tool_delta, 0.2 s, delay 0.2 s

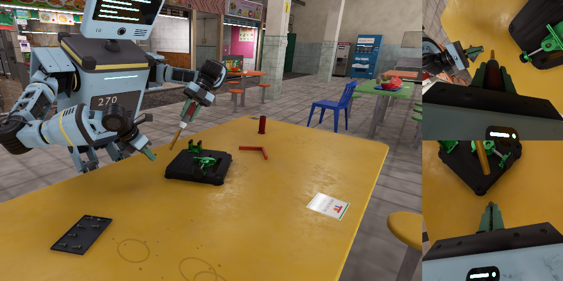R -206 393 870, 44 81 39, 67 0 -75, 4. L -85 265 976, -43 80 -41, 83 53 16, 30. Base. Camera 529, 1 35 94, 100 -3 0

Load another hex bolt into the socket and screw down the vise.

R500500500500500500497 L495480521516493516471 B500500500
